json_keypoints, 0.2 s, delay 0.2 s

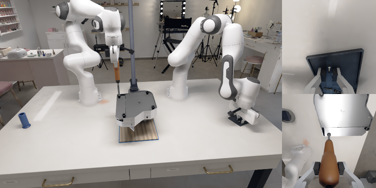R 331 -103 388, 0 1 -100, 100 0 0, 35. L 437 667 15, 0 0 -100, -98 -19 0, 12. Camera 1289 -27 695, -88 6 -47, 7 100 -2
{"right": {"points": [330.9, -104.6, 508.2, 303.9, -103.3, 388.1, 358.6, -103.3, 388.2]}, "left": {"points": [437.5, 667.7, 135.0, 421.8, 664.3, 15.1, 452.8, 670.2, 15.0]}}

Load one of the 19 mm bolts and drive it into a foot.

{"right": {"points": [330.9, -104.6, 509.2, 308.8, -103.2, 389.1, 353.7, -103.3, 389.2]}, "left": {"points": [437.6, 667.8, 135.1, 425.0, 665.0, 15.1, 449.6, 669.7, 15.1]}}
